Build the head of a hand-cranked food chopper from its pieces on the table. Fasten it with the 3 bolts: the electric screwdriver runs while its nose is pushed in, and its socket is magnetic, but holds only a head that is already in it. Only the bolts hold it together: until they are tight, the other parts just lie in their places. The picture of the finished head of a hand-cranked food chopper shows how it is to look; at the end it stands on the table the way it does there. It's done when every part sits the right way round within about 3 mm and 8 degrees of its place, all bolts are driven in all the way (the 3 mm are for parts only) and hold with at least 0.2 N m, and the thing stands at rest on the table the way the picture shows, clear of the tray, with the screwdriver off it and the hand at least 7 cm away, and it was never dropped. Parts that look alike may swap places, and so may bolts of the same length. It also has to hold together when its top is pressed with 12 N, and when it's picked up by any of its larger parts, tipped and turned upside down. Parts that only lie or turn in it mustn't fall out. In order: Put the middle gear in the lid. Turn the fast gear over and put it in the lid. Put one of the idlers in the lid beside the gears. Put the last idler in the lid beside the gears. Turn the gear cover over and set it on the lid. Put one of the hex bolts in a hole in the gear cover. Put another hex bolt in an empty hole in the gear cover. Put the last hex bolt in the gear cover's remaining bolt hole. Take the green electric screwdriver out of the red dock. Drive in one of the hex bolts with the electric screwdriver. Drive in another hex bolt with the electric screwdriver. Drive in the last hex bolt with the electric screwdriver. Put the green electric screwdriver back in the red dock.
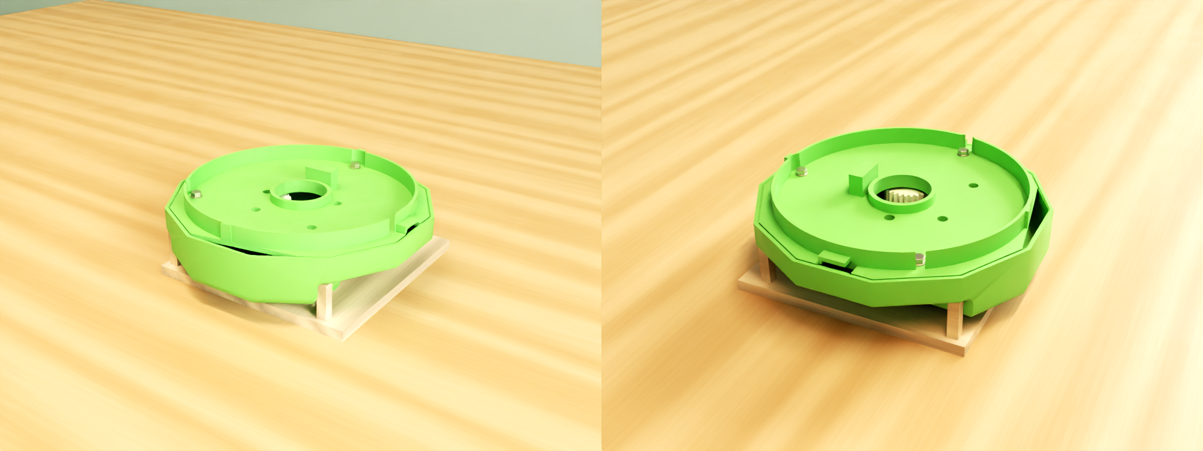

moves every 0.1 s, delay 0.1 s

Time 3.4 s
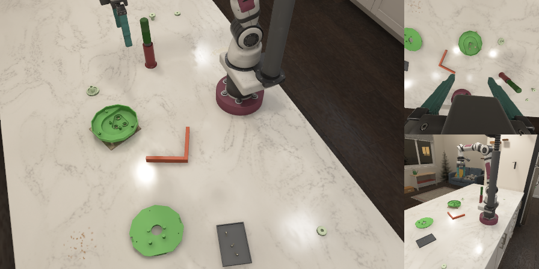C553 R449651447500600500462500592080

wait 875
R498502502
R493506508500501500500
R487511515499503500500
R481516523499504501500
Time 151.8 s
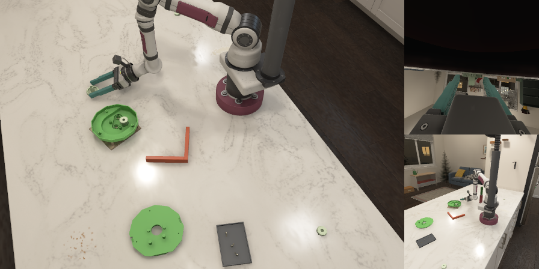C553 R398734479408537489512500401056

hold
R501500500500500500496
hold
R500500500500500500496
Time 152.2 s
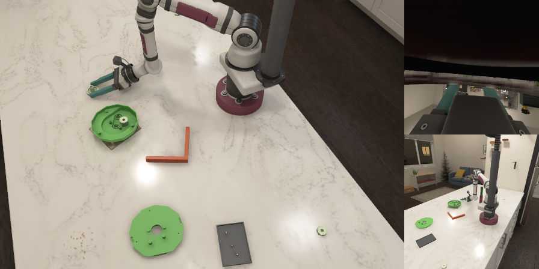C553 R398734479408537489512500401048

hold
R500500500500500500496
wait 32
R500493501501500499500
R501485502
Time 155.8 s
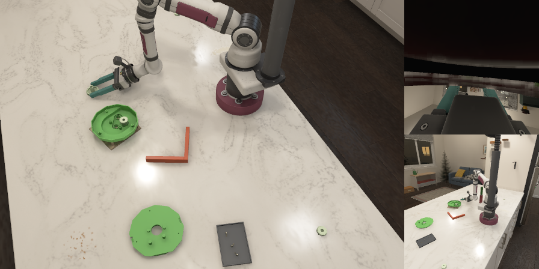C553 R398734479408537489512500401047

R506482503504497496500
R512485503508493493500
R515487497509489493500
R515489490509486493500
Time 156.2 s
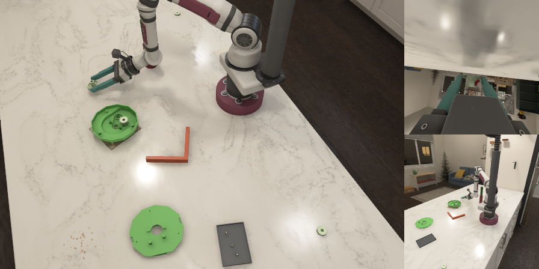C553 R401728480411543488517506402047

R515491490509484493500
R515492493509484493500
R516494499510486492500
R516496504511487492500
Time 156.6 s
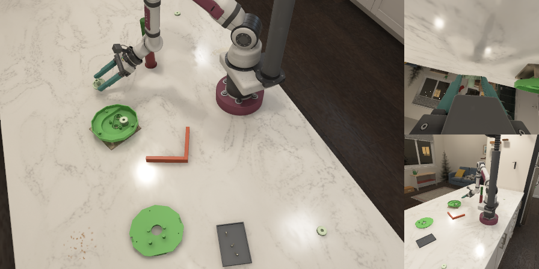C553 R408723476420554476538516409047

R515497508511487491500
R515498511511487490500
R514498512512488490500
R513497513512489490500
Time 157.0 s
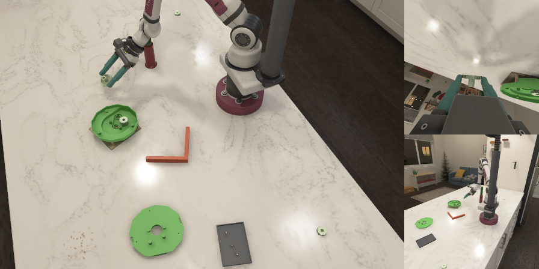C553 R415722479433568471558524422047

R510497513512489490500
R507497513512489490500
R504497512512489490500
R501498511513489490500
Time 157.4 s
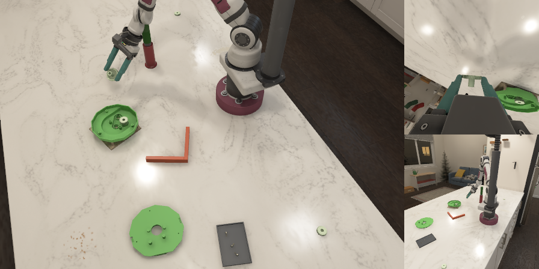C553 R419720485449582475573527438047

R499500509513490490500
R500502508513491490500
R501505508514492489500
R501507509514494489500
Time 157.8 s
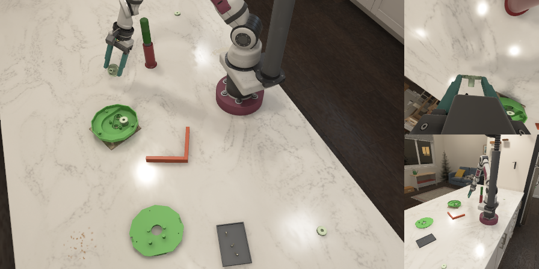C553 R420720489465592484586525455047

R501507511515495490500
R501507513516495490500
R501508514516496490500
R501507515517497491500
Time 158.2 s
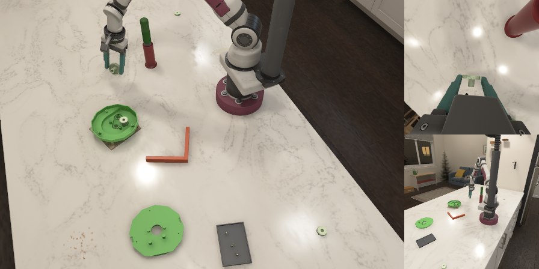C553 R420723493481598503593519468047

R500506515517498492500
R500505515518498492500
R500505515518497493500
R500504514518497493500
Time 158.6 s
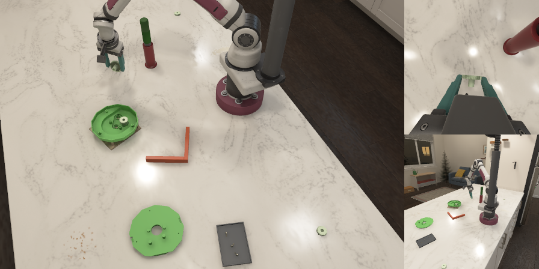C553 R420726500494596527596513476047

R501504512518498493500
R502504511518498493500
R503504509517497492500
R504503507517497492500
